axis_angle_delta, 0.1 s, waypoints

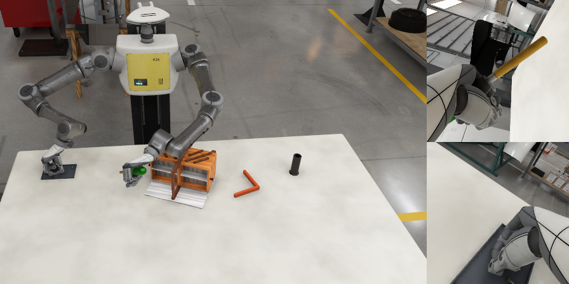R 536 -454 7, 18 13 -97, 22 -97 -9, 0, tips 19 45 123, 19 56 124, 7 47 74, -11 45 66. L 853 -95 181, 68 -13 -72, -21 91 -37, 0, tips 22 -64 115, 22 -41 73, 5 -39 73, -11 -36 67. Base. Camera 2077 -5 1333, -78 15 -60, 15 99 5

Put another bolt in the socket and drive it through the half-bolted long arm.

right position: 0.4 0.6 1.0; rotation: -0.12 0.54 -0.84 0.5; thumb: 0.0 0.3 -0.1; index: 0.0 -0.3 -0.2; middle: 0.0 0.0 0.1; ring: 0.0 0.0 -0.1
left position: 0.0 0.0 0.1; rotation: 0.87 0.06 0.50 0.2; thumb: 0.2 -0.7 -0.6; index: 0.1 -0.7 -1.3; middle: 0.0 -0.9 -1.1; ring: -0.1 -1.1 -0.8
base: 0.0 0.0 0.0
